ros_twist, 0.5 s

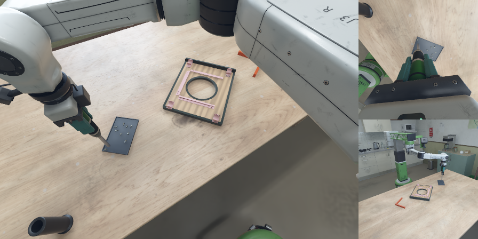R 807 263 187, 0 2 -100, 99 -16 0, 31. Base. Head -31 59. Camera 500 160 556, 44 -27 -86, -52 -85 0

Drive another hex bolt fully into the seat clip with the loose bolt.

twist: {linear: {x: -0.050, y: -0.119, z: -0.050}, angular: {x: 0.77, y: -0.41, z: 0.33}}
gripper: {position: 0.000}
cmd_vel: {linear: {x: 0.000, y: 0.000}, angular: {z: 0.000}}
head: {pan: 0.00, tilt: 0.00}
